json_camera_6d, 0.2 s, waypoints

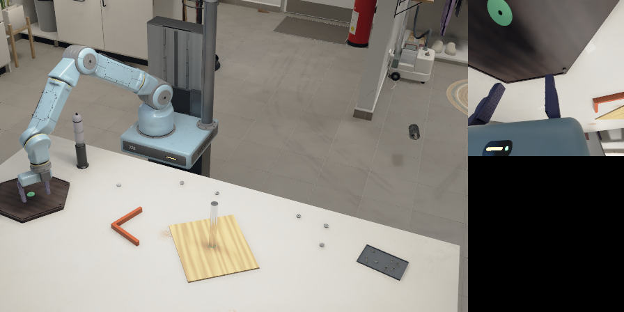R -657 123 1909, 3 89 46, 81 -29 51, 72. Base. Camera 1266, 6 -83 -56
{"arm": {"position": [-0.657, 0.123, 1.909], "rotation": [-0.581, -0.362, 0.729, 0.813, -0.287, 0.506], "gripper": 0.072}, "base": [0.000, 0.000, 0.000]}

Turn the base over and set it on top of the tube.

{"arm": {"position": [-0.649, 0.134, 1.903], "rotation": [-0.582, -0.362, 0.728, 0.813, -0.287, 0.506], "gripper": 0.072}, "base": [0.000, 0.000, 0.000]}
